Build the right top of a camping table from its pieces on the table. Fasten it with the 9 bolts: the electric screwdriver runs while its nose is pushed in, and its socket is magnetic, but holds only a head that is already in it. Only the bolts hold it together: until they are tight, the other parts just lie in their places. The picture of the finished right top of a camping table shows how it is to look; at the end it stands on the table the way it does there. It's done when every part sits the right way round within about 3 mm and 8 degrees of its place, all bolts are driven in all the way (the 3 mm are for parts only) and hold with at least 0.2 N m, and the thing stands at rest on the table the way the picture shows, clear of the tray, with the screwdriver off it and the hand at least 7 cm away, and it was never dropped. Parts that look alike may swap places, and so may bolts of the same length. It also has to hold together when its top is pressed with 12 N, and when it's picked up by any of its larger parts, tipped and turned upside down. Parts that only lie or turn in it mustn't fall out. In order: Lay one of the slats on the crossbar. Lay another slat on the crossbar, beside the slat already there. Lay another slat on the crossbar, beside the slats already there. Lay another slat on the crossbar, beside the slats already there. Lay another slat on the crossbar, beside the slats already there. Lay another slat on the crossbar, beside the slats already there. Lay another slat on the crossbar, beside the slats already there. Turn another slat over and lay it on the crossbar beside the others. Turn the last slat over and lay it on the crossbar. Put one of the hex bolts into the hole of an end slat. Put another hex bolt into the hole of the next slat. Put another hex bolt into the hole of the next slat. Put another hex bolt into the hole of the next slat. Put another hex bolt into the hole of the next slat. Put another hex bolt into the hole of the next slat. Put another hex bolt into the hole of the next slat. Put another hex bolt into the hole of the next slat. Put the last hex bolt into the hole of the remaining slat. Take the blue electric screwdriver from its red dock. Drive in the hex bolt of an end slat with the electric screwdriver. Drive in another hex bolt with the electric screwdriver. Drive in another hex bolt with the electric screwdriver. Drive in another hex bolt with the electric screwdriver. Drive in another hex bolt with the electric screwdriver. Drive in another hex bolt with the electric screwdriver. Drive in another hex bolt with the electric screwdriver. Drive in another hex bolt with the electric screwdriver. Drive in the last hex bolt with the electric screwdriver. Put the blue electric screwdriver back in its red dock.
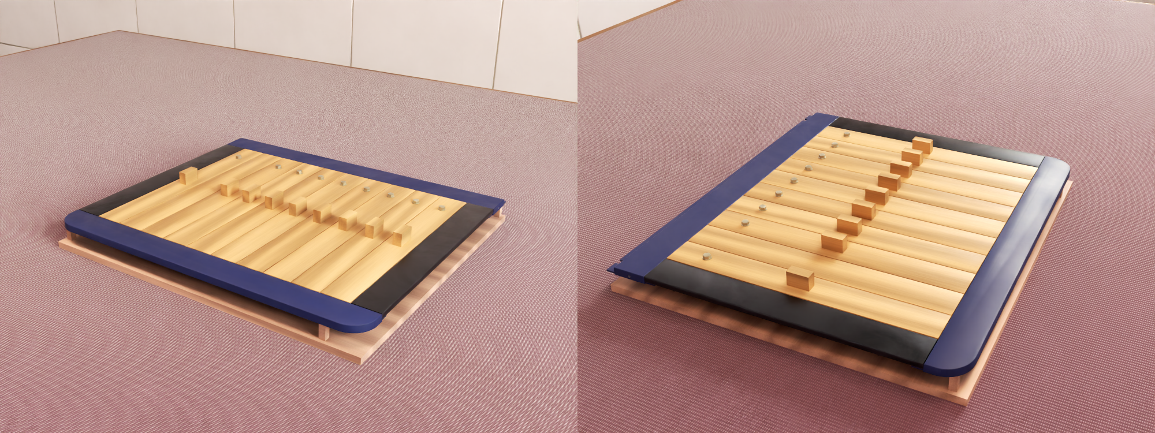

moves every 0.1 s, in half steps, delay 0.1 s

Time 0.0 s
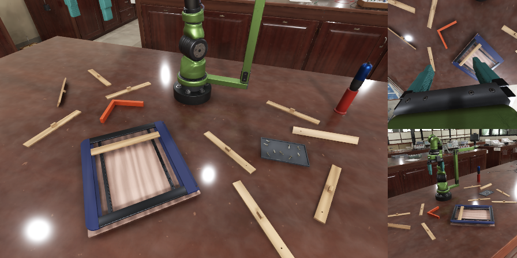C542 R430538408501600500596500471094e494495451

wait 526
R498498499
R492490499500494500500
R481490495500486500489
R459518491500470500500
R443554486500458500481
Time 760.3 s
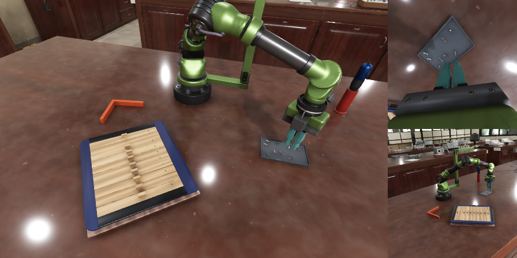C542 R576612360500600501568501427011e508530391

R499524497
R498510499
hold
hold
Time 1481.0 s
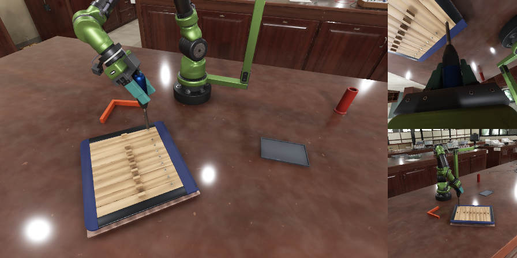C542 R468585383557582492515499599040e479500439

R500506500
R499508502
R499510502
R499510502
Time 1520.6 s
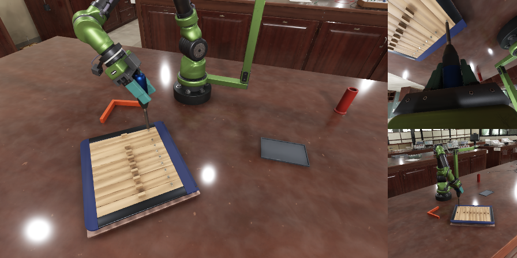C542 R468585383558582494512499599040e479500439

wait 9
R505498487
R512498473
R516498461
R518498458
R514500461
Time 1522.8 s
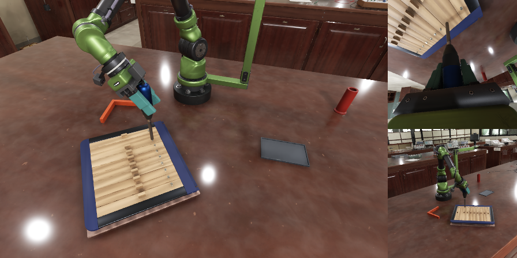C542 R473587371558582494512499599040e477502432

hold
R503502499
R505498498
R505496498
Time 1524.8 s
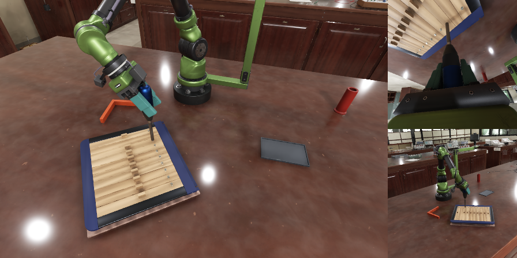C542 R473588371557582494512499599040e477502432

R500508500
hold
hold
hold
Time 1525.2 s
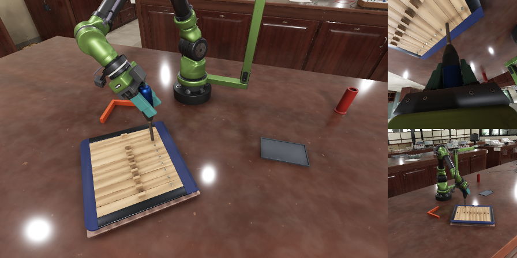C542 R473588371557582494512499599040e477502432

hold
hold
R500508500
hold
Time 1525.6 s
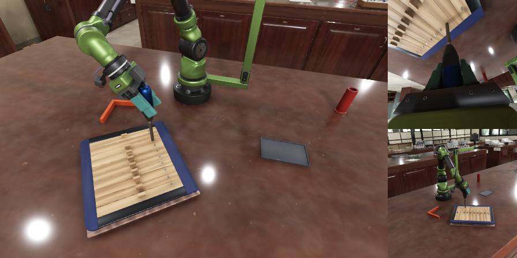C542 R473588371557582494512499599040e477502432

hold
R499508502
hold
hold
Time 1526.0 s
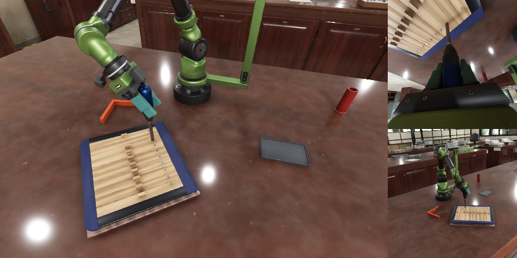C542 R473588371557582494512499599040e477502432

R498508499
hold
R500508500
hold
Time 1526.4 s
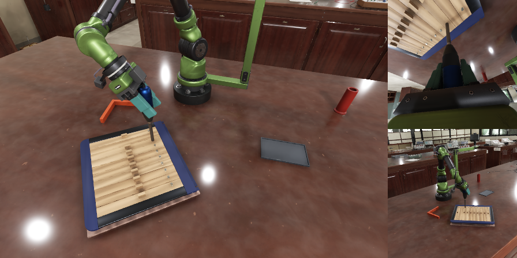C542 R473588371558581494512499599040e476503432

hold
R500508500
hold
hold
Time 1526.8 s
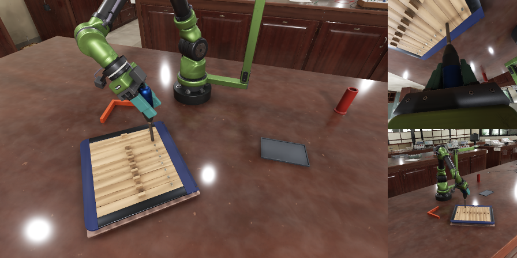C542 R473589371557582494512499599040e477503432

R500508500
hold
hold
R500508500
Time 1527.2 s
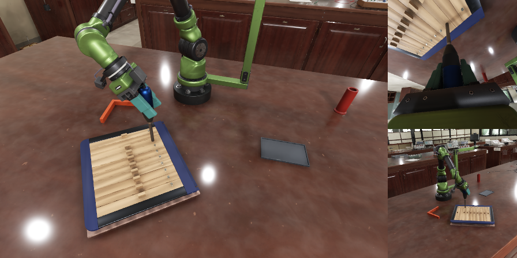C542 R473589371557582494512499599040e477503432

hold
hold
hold
hold
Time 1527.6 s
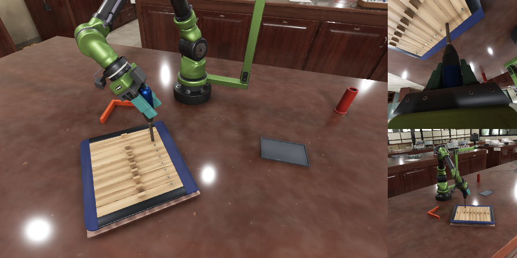C542 R473589371557582494512499599040e476503431

hold
hold
R500508500
hold
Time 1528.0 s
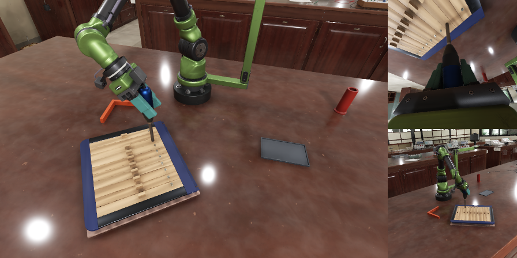C542 R473589371557582494512499599040e476503432

hold
hold
hold
hold
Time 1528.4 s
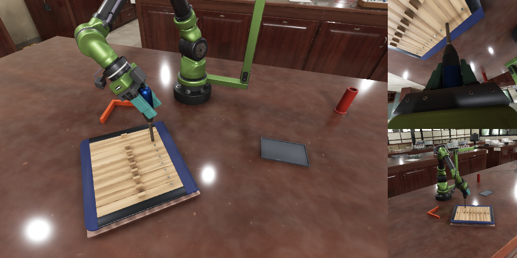C542 R473589371557582494512499599040e476503432

hold
hold
R500504500
R500500500498498499500
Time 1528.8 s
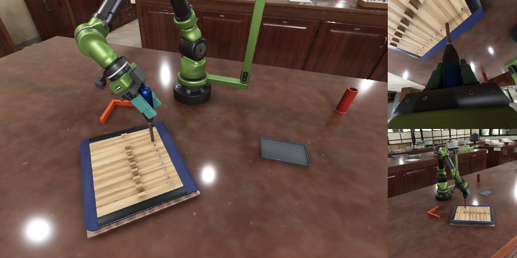C542 R473589371557582494512499599040e476503432

R500498500498496499500
R500498500498494499500
R502490501
R502482501
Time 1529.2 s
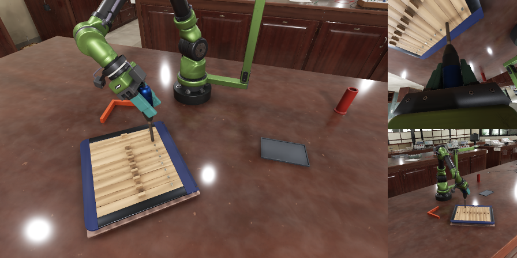C542 R473588371558581495510499599040e476503432

R500480500
R497490501499498502500
hold
R500498500
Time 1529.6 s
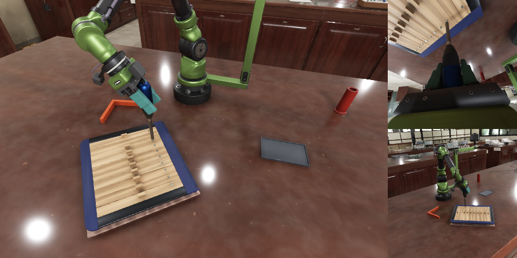C542 R473585371558582495509500600040e477502433

hold
hold
hold
hold
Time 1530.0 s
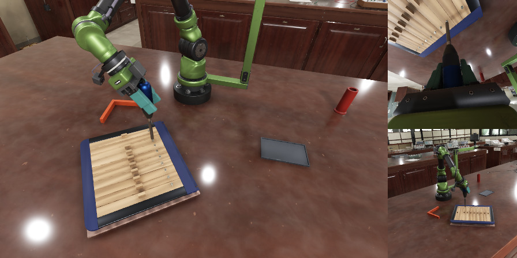C542 R473585371557582495509500600040e477502433

hold
hold
hold
hold
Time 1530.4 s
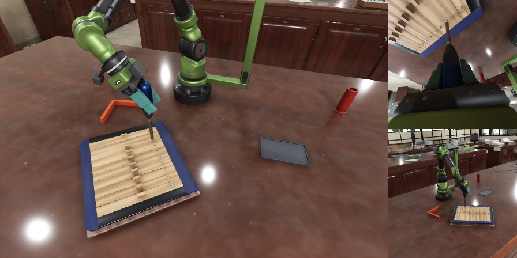C542 R473585371557582495509500600040e477502433

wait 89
R501498498
R506498485
R510498472
R511498470
R509502476
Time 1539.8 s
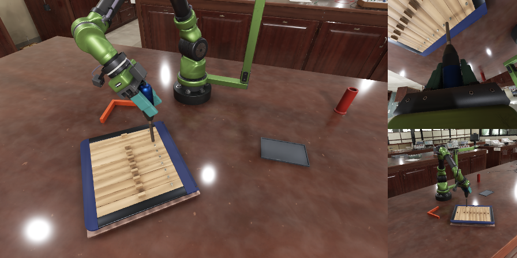C542 R475585367557582495508500600040e477503430

R505504487
R503504497
R500504500
R500506500
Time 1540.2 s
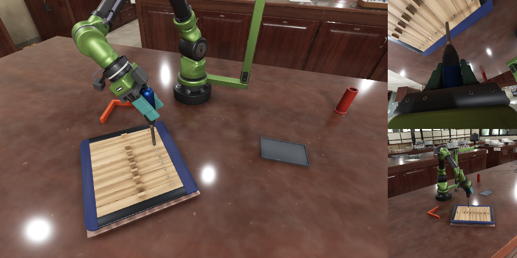C542 R476586365557582495509500600040e476504429

R500508500
R499510502500500500500
R499510502
R501508503
